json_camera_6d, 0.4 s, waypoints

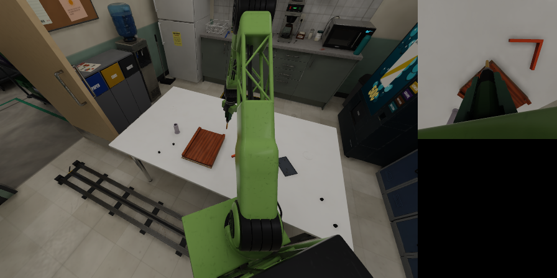R 144 -155 1132, 0 65 76, 62 60 -50, 27. Base. Head -19 50. Camera 964, 0 -64 -77
{"arm": {"position": [0.144, -0.155, 1.132], "rotation": [0.782, -0.475, 0.403, 0.623, 0.598, -0.504], "gripper": 0.027}, "base": [0.000, 0.000, 0.000], "head": [-0.335, 0.871]}

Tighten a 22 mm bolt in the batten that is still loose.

{"arm": {"position": [0.144, -0.155, 1.131], "rotation": [0.782, -0.474, 0.404, 0.623, 0.598, -0.504], "gripper": 0.000}, "base": [-0.051, -0.055, 0.104], "head": [-0.333, 0.872]}
